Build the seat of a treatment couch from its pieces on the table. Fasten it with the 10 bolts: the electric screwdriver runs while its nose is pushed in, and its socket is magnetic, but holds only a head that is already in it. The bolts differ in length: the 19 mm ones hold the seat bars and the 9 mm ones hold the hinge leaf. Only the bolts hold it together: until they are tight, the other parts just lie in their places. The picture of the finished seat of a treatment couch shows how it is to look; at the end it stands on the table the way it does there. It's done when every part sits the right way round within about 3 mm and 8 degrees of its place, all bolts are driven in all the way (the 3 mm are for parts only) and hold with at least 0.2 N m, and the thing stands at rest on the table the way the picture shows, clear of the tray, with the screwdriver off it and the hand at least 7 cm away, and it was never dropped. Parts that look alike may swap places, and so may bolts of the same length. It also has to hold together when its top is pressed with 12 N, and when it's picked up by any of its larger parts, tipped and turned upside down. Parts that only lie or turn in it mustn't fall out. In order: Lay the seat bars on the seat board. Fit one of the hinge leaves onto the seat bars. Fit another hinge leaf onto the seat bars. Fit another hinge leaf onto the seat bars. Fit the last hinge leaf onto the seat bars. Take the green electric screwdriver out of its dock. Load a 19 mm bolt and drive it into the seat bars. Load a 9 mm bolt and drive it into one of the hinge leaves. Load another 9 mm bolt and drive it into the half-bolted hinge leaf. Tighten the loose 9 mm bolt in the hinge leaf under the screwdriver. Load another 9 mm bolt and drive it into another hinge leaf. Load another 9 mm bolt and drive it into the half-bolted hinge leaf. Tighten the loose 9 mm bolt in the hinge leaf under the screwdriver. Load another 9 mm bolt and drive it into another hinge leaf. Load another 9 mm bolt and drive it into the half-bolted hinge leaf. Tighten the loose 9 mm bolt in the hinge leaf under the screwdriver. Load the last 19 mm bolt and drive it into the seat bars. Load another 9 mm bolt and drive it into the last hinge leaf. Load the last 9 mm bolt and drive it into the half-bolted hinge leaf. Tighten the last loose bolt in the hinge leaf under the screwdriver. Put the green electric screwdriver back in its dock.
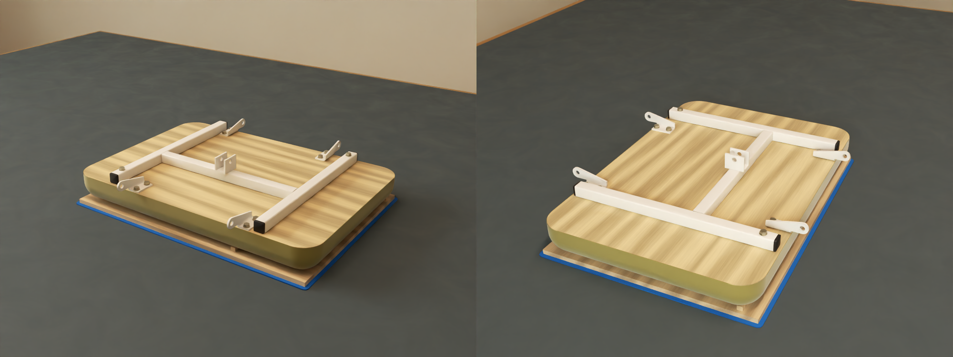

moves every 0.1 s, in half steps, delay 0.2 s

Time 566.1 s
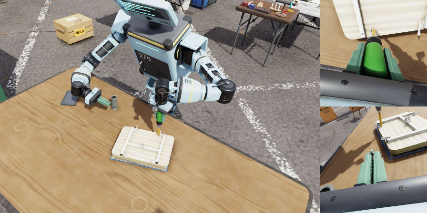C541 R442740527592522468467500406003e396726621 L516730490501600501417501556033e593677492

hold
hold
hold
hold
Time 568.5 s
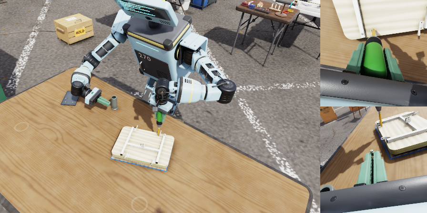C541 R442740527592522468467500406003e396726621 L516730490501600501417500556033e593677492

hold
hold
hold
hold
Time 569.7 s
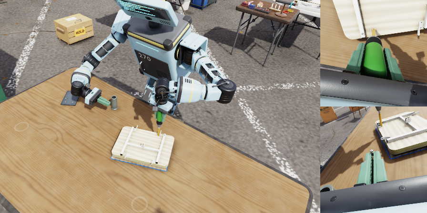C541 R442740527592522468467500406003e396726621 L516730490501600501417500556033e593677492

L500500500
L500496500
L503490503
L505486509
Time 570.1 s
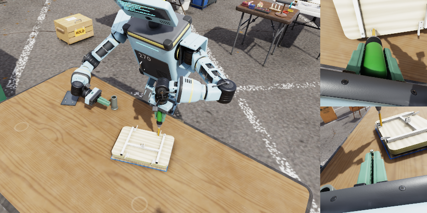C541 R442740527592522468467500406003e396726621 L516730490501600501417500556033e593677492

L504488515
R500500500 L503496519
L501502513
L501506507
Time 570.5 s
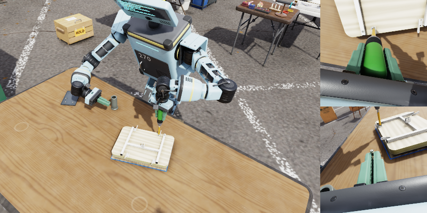C541 R442739527592522468467500406003e396726621 L517728492501600500417500556033e594677492

L500508504
L499510502
L499512502
L500512500
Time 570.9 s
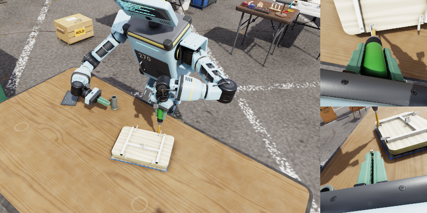C541 R442739526592522468467500406003e396726621 L517729494501600500417501556033e594677492

L502512501
hold
hold
hold
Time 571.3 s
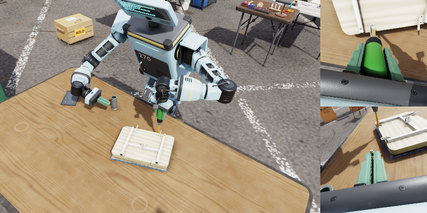C541 R442739527592522468467500406003e396726621 L517730494501600501417500556033e594677492

hold
hold
hold
hold
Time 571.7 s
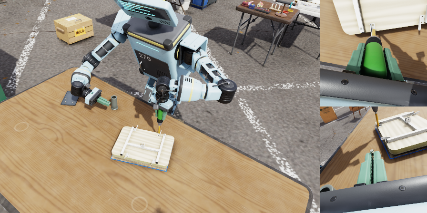C541 R442740527592522468467500406003e396726621 L517730494501600501417500556033e594677492

hold
L500510500
hold
hold
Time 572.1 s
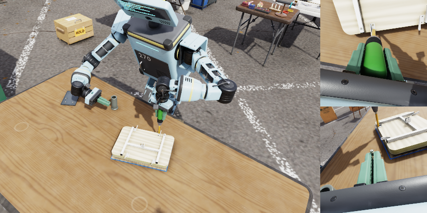C541 R442739527592522468467500406003e396726621 L517730494501600500417500556033e594677492

hold
hold
hold
hold
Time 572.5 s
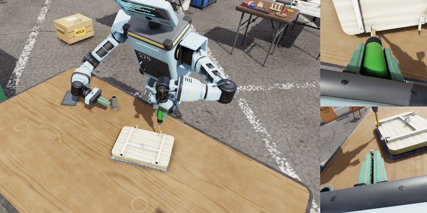C541 R442739527592522468467500406003e396726621 L517730494501600500417501556033e594677492

hold
hold
hold
hold
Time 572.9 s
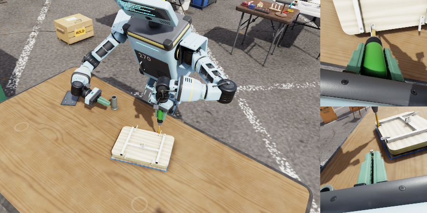C541 R442739527592522468467500406003e396726621 L517730494501600500417500556033e594678492

L500504500
L500502500
L500502500
L500500500
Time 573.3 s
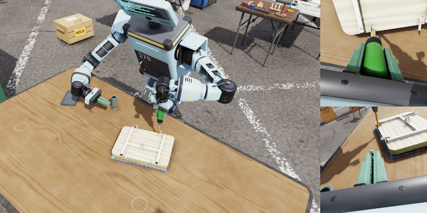C541 R442739527592522468467500406003e396726621 L517730494501600500417500556033e594677492

hold
hold
hold
hold
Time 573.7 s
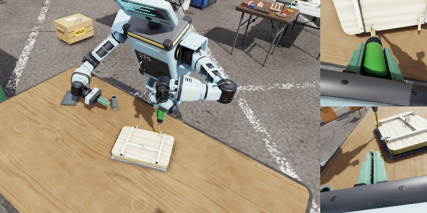C541 R442739526592522468467500406003e396726621 L517730494501600500417500556033e594677492

hold
hold
hold
hold
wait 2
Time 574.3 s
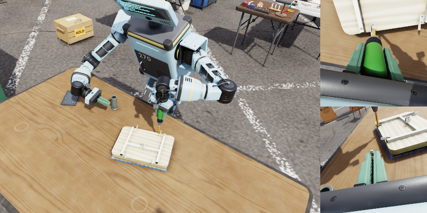C541 R442739526592522468467500406003e396726621 L517730494501600500417500556033e594677492

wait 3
L500498500
L499490502
L490478507
L478466514
L456462520e454484481
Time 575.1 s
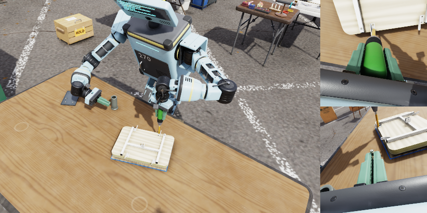C541 R442740526592522468467500406003e396726621 L517729494501600500417501556033e593677492

L437462524
L421464526
L414470532
L410468534e400484484
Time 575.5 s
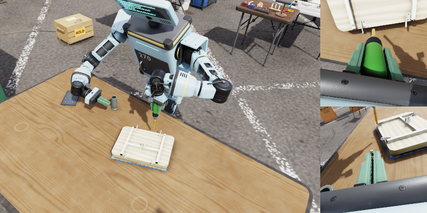C541 R442739526592522468467500406003e396725621 L506721499501600500417501556033e578674487

L411466537
L411464541
L412464544
L412468540
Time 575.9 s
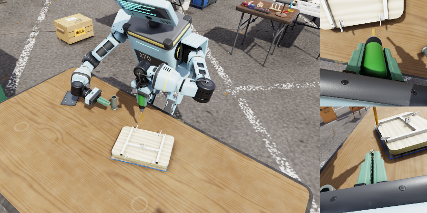C541 R442739526592522468467500406003e396725621 L486714506501600500417501556033e555671484

L411474537e407478517
L409474536
L409472536
L412472535
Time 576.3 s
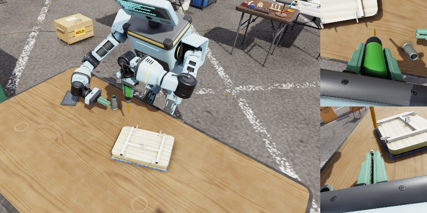C541 R442740526592522468467500406003e396725621 L469708514501600500417501556033e539668487

L417476533
L431482526
L449490521e455486528
L468496512
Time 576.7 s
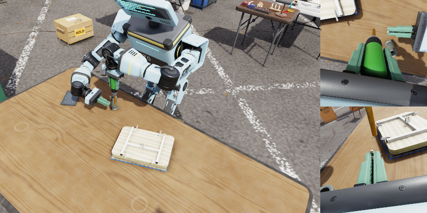C541 R442739526592522468467500406003e396725621 L447702522501600500417501556033e516663496

L486502502
hold
hold
L500498500
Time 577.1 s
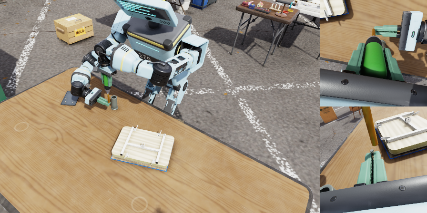C541 R442739526592522468467500406003e396726621 L441702524501600500417501556033e512662499

hold
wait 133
L500500504
L500502509
L502504510
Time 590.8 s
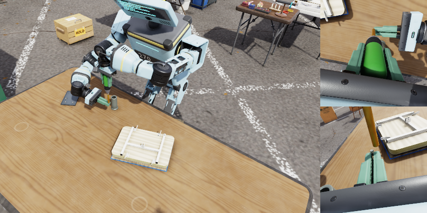C541 R442740526592522468467500406003e396726621 L441702525501600500417501556033e512662499

L502504510
L501504507
L500504504
L502504501
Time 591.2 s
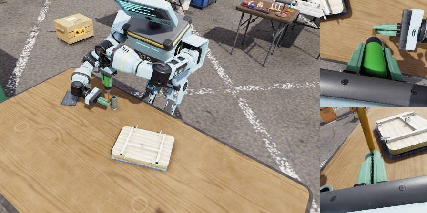C541 R442740526592522468467500406003e396726621 L442704526501600500417501556033e512663499

L503504499
L501506498
R500498500498500495500
R502496501496500489500 L500504500500500500500
